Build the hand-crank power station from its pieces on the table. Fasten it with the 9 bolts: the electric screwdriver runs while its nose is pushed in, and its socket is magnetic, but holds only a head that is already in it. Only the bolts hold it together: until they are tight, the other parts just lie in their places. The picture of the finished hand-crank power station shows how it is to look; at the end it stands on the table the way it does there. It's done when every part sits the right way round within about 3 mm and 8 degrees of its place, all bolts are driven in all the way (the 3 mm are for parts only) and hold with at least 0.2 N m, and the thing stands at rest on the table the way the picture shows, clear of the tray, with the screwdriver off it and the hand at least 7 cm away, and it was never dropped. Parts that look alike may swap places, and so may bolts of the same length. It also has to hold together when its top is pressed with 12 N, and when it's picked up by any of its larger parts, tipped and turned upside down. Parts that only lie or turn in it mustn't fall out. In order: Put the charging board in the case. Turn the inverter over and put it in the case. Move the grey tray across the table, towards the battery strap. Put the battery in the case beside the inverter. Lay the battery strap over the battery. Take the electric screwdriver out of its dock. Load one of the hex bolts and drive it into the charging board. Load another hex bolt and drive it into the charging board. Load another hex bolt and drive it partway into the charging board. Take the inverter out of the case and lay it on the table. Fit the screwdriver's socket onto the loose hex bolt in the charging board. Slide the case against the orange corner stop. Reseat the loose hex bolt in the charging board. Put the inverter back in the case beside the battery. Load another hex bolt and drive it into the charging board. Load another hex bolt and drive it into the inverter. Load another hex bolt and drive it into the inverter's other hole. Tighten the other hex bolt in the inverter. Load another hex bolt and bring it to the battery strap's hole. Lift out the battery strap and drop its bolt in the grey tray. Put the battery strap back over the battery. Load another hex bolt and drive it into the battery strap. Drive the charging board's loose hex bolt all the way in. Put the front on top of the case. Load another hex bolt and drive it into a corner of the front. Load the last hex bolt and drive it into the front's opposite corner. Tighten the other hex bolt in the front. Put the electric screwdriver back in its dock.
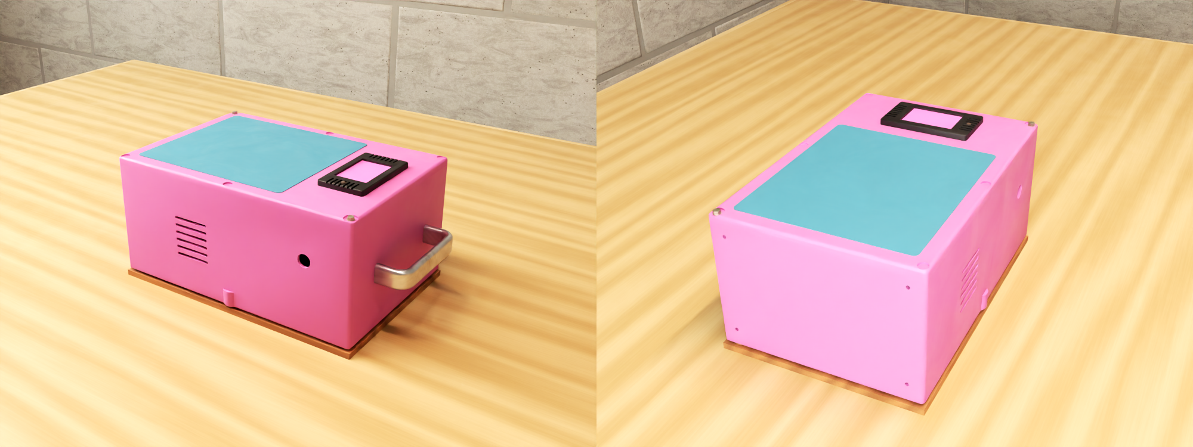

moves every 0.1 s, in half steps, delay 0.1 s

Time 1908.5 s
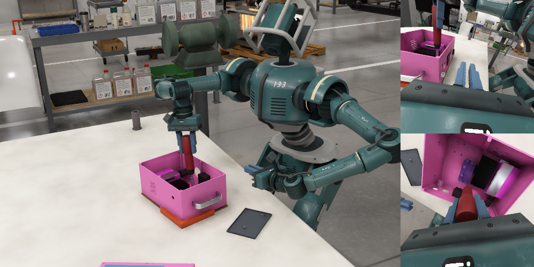C522 R481662612506599488406510532034e458626689 L531671598442509581581500558009e631636554

hold
hold
hold
hold
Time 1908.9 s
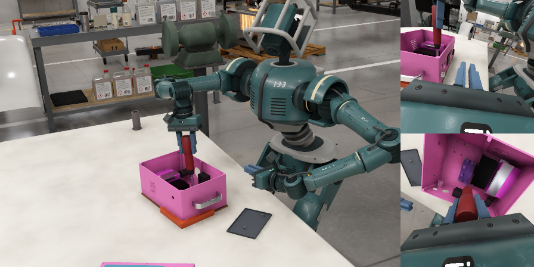C522 R481662612506599488406510533034e458626689 L531671598442509581581500558009e631636554

hold
hold
hold
hold
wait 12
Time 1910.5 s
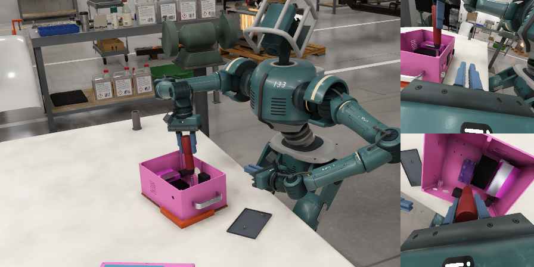C522 R481662612506599488406510533034e458626689 L531671598442509581581500558009e631636554

hold
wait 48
R498506500
R498504500
R498498500
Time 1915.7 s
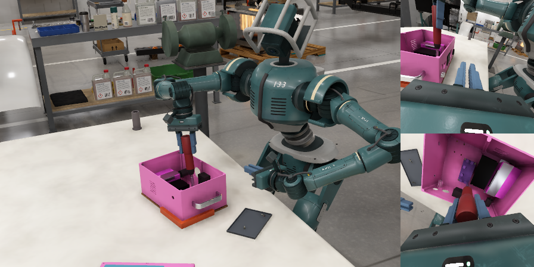C522 R481662612507599488406510533034e458626689 L531671598442509581581500558009e631636554

R500492500502500502500
R502490498504500502500
R504486494506500504500
R508482490508500508500
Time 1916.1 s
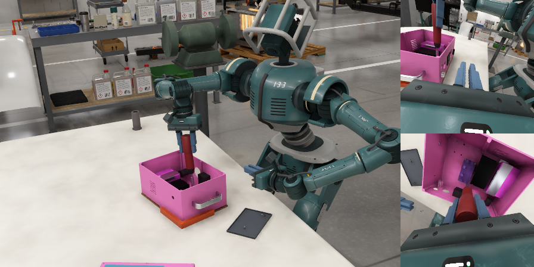C522 R481661612506599490406509533034e458625689 L531671597442509581581500558009e631636554

R513490486510500508500
R513494484510500508500
R510496488506500506500
R506496494504500504500
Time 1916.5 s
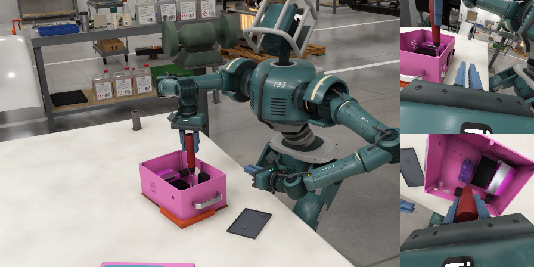C522 R484659609500600497406501533034e461621682 L531671597442509581581500558009e631636554

R502498498
hold
hold
hold
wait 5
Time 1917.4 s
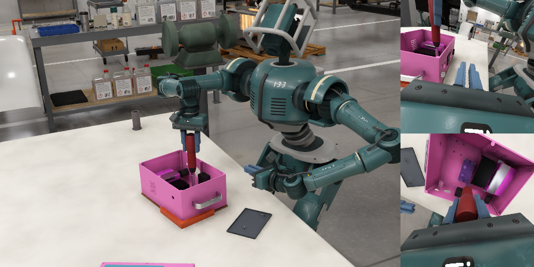C522 R484659609499600498406499534034e462621680 L531671597442509581581500558009e631636554

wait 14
R500500500
R500502498
hold
R500504500
R500508500
R500510500
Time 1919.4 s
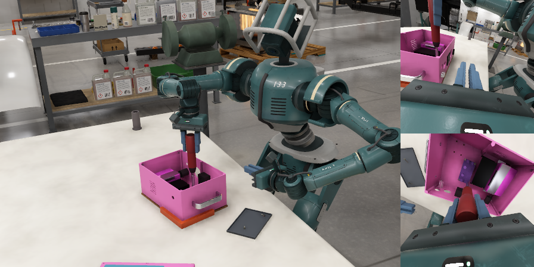C522 R484659608499600498406499533034e462621680 L531671597442509581581500558009e631636554

R500512500
R500512500
hold
hold
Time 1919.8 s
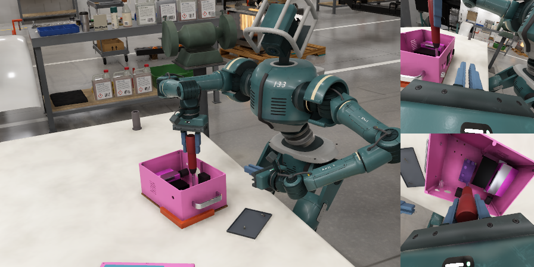C522 R485660608499600498406500533034e462621680 L531671598442509581581500558009e631636554

hold
hold
hold
hold
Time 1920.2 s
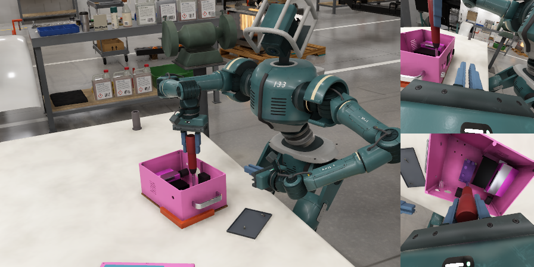C522 R485660608499600497406500533034e462621680 L531671598442509581581500558009e631636554

hold
hold
hold
R498506500
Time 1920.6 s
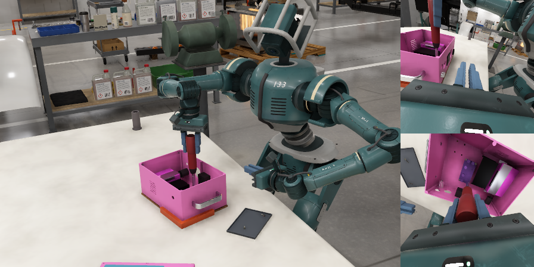C522 R484660608499600497406500533034e462621680 L531671598442509581581500558009e631636554

hold
R498508500
hold
R498508502
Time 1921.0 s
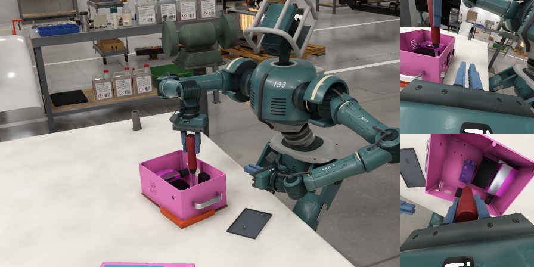C522 R484660608499600497406500533034e462621680 L531671598442509581581500558009e631636554

hold
hold
hold
hold
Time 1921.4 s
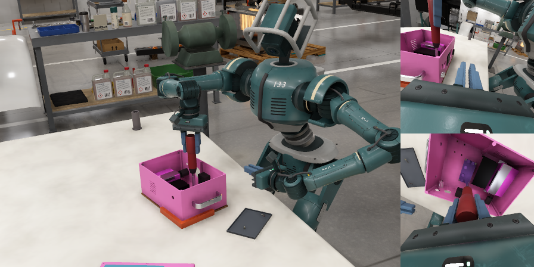C522 R484660608499600498406500533034e462621680 L531671598442509581581500558009e631636554

hold
hold
hold
hold
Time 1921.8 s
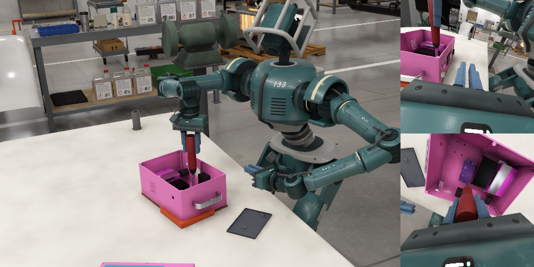C522 R484660608499600497406500533034e462621680 L531671598442509581581500558009e631636554

hold
hold
hold
hold
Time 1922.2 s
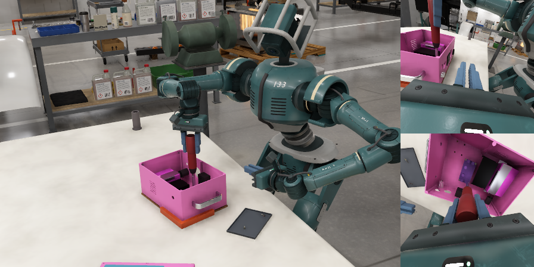C522 R484660608499600497406500533034e462621680 L531671598442509581581500558009e631636554

hold
hold
hold
hold
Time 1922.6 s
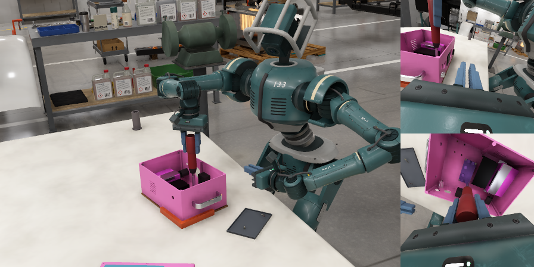C522 R484660608499600497406500533034e462621680 L531671598442509581581500558009e631636554

hold
hold
hold
hold
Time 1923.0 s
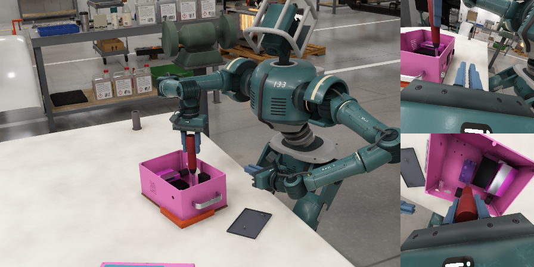C522 R484660608499600497406500533034e462621680 L531671598442509581581500558009e631636554

hold
hold
hold
hold
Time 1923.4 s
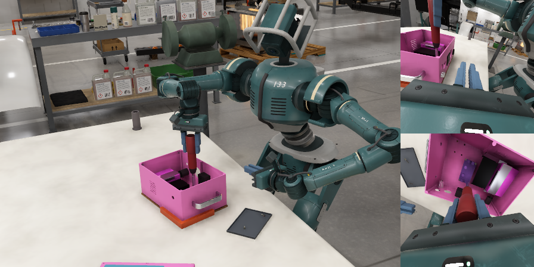C522 R484660608499600497406500533034e462621680 L531671598442509581581500558009e631636554

hold
hold
hold
hold
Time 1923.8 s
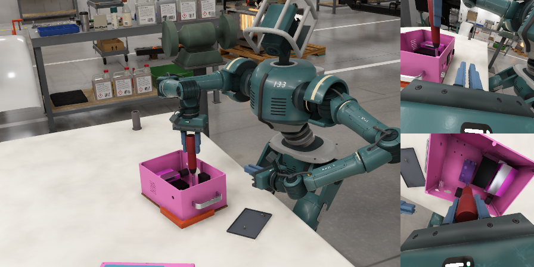C522 R484660608499600497406500533034e462621680 L531671598442509581581500558009e631636554

hold
hold
hold
hold
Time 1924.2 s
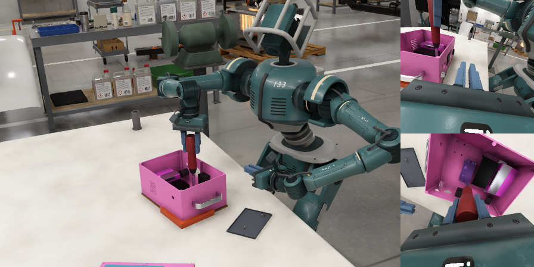C522 R484660608499600497406500533034e462621680 L531671598442509581581500558009e631636554

hold
hold
hold
hold
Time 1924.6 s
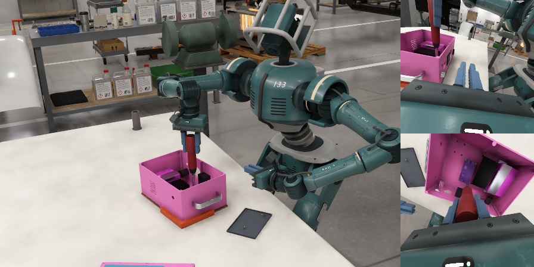C522 R484660608499600497406500533034e462621680 L531671598442509581581500558009e631636554

hold
hold
hold
hold
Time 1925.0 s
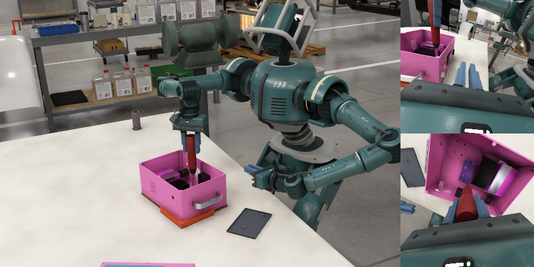C522 R484660608499600497406500533034e462621680 L531671598442509581581500558009e631636554

hold
R500502500
R502494498500500500500
R502494498
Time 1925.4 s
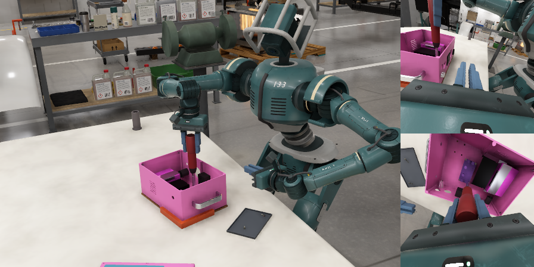C522 R485659608499600498406500533034e462621680 L531671598442509581581500558009e631636554

hold
R500496500
hold
hold
R500498500
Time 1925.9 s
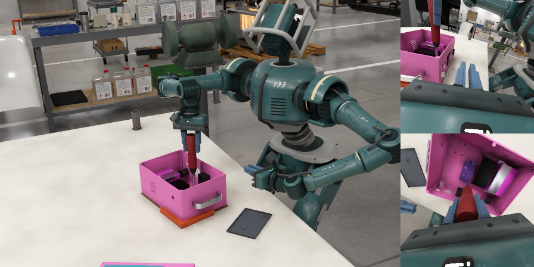C522 R485659608499600498406500533034e462621679 L531671597442509581581500558009e631636554

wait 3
R500502500
R500506500
R500510500
hold
